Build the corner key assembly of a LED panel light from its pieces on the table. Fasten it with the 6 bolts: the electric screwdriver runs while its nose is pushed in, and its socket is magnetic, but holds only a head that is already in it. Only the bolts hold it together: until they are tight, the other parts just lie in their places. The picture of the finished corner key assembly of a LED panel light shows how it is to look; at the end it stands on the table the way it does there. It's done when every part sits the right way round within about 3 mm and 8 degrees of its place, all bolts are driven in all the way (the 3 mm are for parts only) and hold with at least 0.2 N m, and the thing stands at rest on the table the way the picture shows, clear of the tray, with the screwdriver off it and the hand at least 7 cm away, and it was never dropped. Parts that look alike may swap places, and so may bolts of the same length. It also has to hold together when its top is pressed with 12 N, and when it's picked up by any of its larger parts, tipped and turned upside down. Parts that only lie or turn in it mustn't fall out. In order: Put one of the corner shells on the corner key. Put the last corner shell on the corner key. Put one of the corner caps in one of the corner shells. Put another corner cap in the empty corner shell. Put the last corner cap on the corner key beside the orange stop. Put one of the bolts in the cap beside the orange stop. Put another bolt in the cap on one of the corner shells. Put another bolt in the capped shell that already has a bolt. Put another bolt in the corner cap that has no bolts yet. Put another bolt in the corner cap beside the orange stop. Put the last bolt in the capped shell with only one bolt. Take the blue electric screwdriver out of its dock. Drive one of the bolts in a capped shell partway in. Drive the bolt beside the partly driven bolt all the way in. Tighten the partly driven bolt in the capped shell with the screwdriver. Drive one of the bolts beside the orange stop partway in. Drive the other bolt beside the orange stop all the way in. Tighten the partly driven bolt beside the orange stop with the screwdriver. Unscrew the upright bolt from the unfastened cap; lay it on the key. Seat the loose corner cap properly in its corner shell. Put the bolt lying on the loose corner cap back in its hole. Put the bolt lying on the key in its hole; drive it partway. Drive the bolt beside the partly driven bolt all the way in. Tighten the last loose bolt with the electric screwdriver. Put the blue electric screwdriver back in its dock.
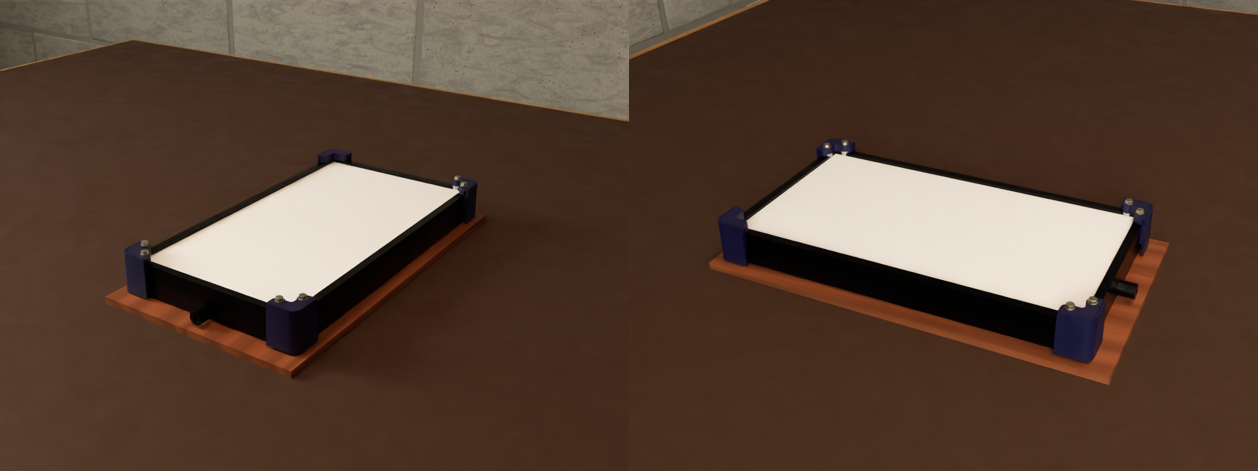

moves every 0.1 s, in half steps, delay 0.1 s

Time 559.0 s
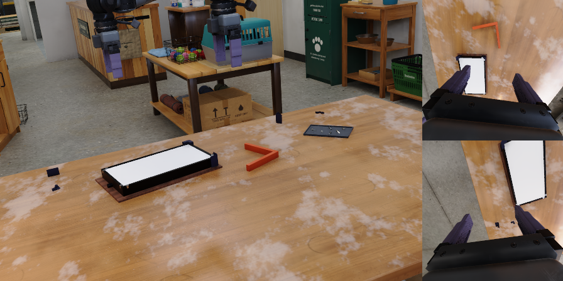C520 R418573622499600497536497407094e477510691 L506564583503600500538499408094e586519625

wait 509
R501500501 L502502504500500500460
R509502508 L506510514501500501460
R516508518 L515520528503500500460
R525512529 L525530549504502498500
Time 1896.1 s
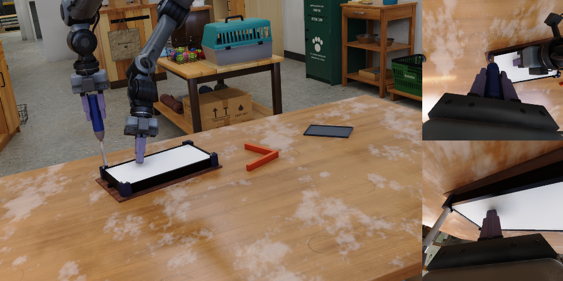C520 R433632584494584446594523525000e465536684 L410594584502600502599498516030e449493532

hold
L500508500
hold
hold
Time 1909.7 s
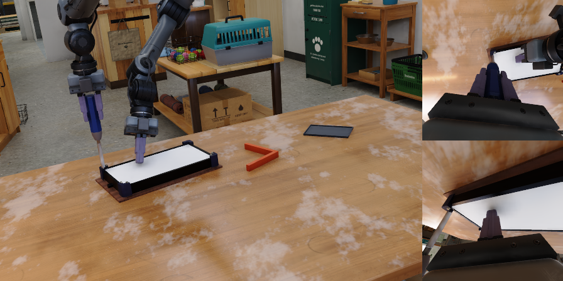C520 R433632584494584446594523525000e465536684 L410593580501600501599498516030e448492529

L501506499
hold
L500508500
hold
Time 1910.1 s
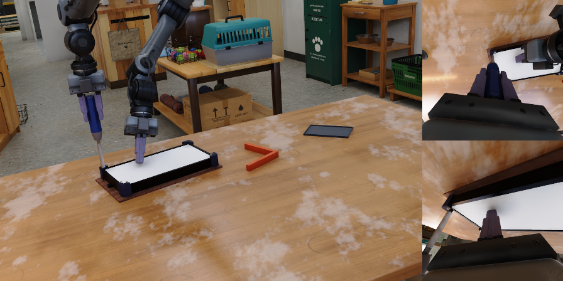C520 R433632584494584446594523525000e465536684 L410594580501600502599498516030e448492529

L501506499
hold
hold
L500508500
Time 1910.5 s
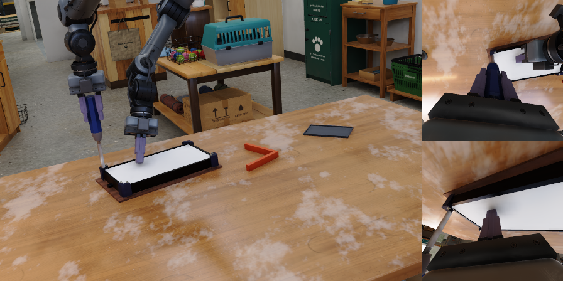C520 R433632584494584446594523525000e465536684 L410594580501600502599499516030e448492528

hold
L501506499
hold
hold
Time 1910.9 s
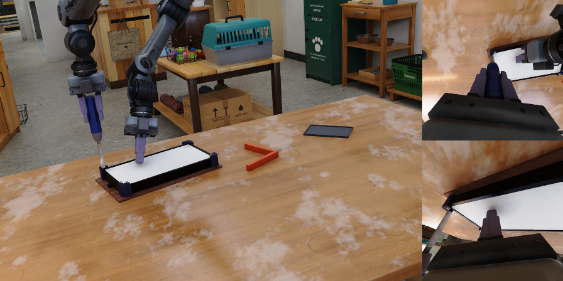C520 R433632584494584446594523525000e465536684 L410594580501600502599499516030e448492528

hold
L500508500
hold
L501506499
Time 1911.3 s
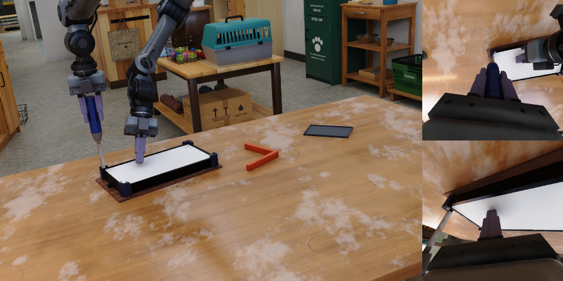C520 R433632584494584446594523525000e465536684 L410594580501600501599498516030e449492529

hold
hold
hold
hold
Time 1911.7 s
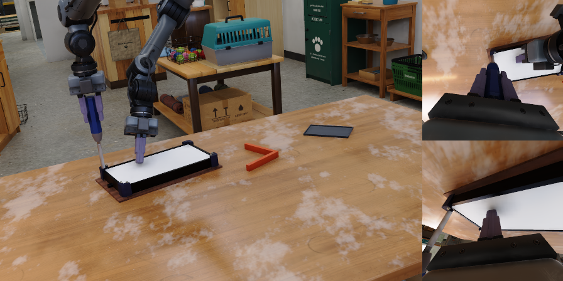C520 R433632584494584446594523525000e465536684 L410594580501600502599498516030e448492529

hold
L500508500
hold
L501506499
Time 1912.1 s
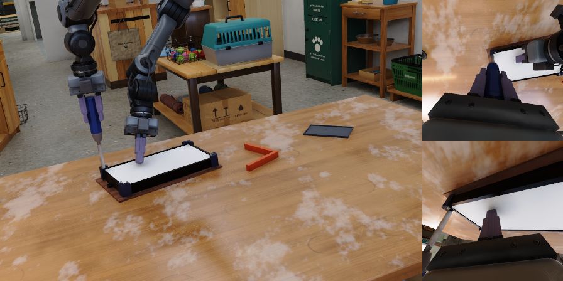C520 R433632584494584446594523525000e465536684 L410594580501600501599498517030e449492529

hold
hold
hold
hold
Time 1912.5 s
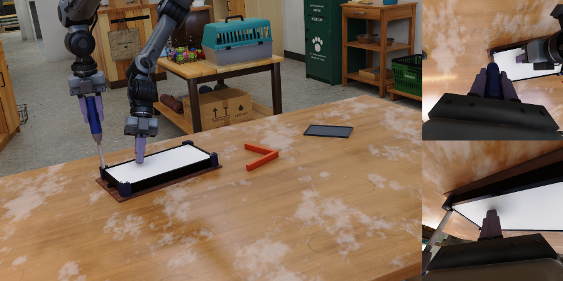C520 R433632584494584446594523525000e465536684 L410594580501600502599499516030e448492529

hold
hold
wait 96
L501502499
L501496499
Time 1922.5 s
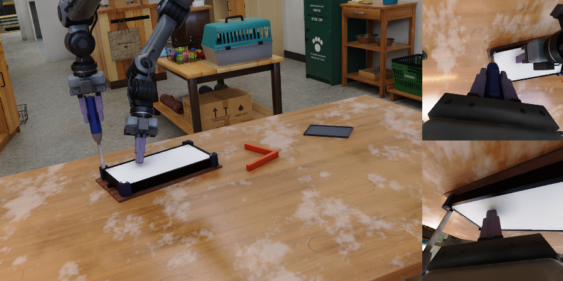C520 R433632584494584446594523525000e465536684 L410594580501600502599499516030e448492528

L501486499
L501478499
L499466499
L499460501
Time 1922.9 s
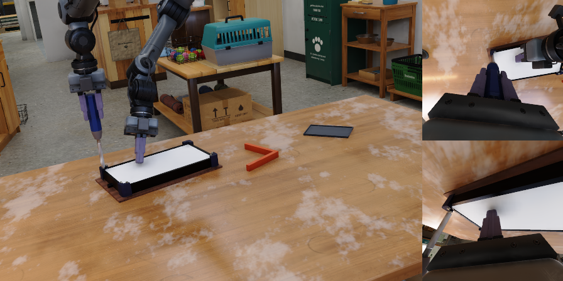C520 R433632584494584446594523525000e465536684 L410591579501600501599499516030e448489527

R500492503 L500454500
R500478503 L499450501
R497456503 L499452501
R497440503 L499458501e498468496
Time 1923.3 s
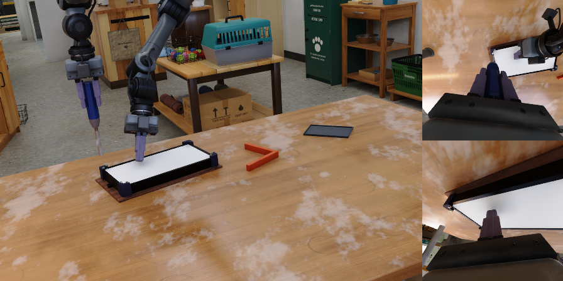C520 R433628584494584446594523525000e465534686 L410581580501600501599499516030e447483525

R499434501 L500466500e499466499
R498436496 L500474500
R498450496 L501480499e500480497
R501466499500498500500 L501484499
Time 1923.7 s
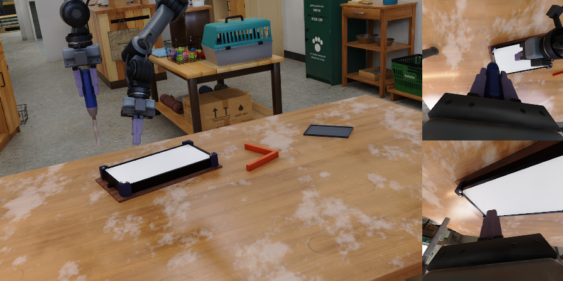C520 R433616584493584446594523524000e463529689 L410575580501600501599499516030e447479524

R500482500 L500492500
hold
hold
hold
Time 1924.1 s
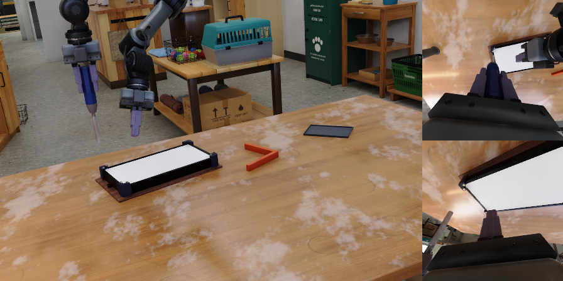C520 R433611584494584446594523525000e462527691 L410573580501600501599499516030e447477524

hold
L500498500
B502497495
B508490483
B515481467
B521472453
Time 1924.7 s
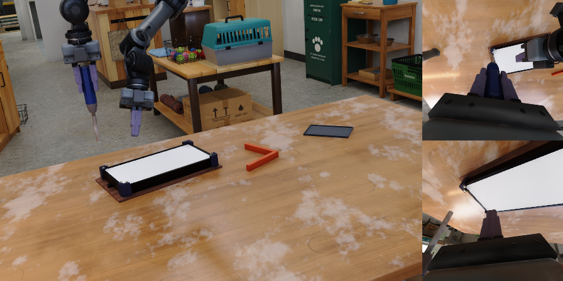C520 R431611589492584446595523522000e464527698 L408573586501600501599499513030e440477532

B525465442
B527460435
B529458431
B529458431
